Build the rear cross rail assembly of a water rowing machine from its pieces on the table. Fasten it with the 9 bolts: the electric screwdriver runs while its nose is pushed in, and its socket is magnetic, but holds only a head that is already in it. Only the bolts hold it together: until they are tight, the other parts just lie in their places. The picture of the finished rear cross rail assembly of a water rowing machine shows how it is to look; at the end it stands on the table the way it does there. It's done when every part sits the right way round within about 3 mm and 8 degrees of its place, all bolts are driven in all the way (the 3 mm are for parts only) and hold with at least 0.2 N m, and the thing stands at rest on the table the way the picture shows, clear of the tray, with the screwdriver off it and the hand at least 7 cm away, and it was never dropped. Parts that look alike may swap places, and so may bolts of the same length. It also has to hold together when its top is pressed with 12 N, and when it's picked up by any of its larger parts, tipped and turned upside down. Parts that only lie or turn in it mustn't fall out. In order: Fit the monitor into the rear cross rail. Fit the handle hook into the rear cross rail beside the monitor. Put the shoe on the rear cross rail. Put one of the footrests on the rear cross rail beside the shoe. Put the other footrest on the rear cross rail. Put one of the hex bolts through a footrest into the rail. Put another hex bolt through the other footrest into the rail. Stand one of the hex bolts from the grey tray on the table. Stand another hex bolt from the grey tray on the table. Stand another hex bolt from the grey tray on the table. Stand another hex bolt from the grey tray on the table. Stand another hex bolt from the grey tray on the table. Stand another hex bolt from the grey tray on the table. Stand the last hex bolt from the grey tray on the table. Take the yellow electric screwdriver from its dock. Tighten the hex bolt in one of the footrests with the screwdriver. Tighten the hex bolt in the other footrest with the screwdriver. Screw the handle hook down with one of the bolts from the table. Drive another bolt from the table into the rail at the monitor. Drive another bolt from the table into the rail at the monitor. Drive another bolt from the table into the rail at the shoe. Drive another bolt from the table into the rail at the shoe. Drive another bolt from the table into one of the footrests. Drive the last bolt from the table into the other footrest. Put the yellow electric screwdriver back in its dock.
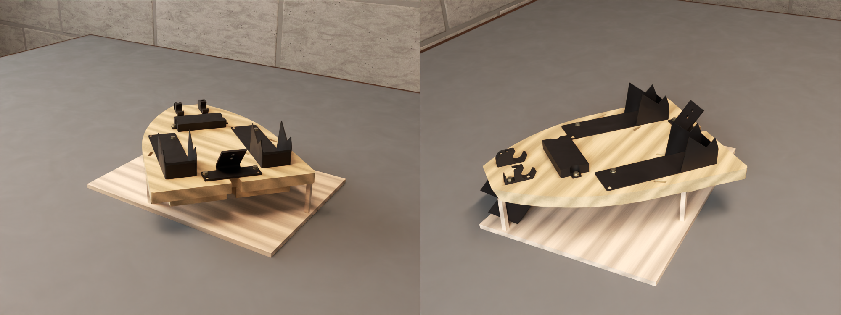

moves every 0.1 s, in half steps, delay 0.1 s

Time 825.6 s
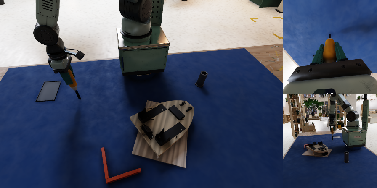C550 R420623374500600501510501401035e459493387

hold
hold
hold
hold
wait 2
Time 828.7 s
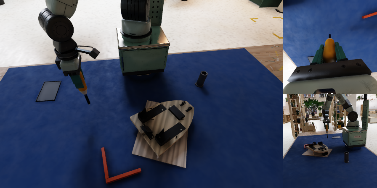C550 R445606352499600502519502402035e485485388

R586468458500492500500
R587468462500492500500
R588470466500492500500
R589470468500492500500
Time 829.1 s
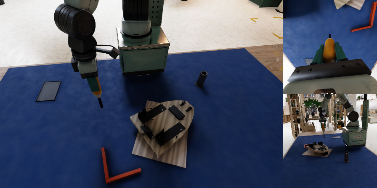C550 R463600343499600502525502403035e495483391

R593468473500492500500
R591472479500492500500
R594474484500492500500
R595478489500492500500
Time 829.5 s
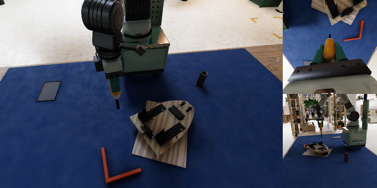C550 R486593337498600502531502405035e502481395

R596482493500490500500
R582502497
R557536501500496500500
R530558502
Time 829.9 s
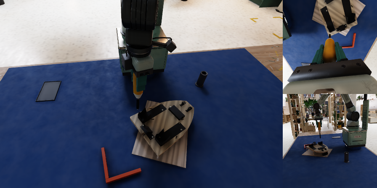C550 R503595336498600502536502407035e508481396

R511558501502498499500
R500540500
R498522501
R500510500
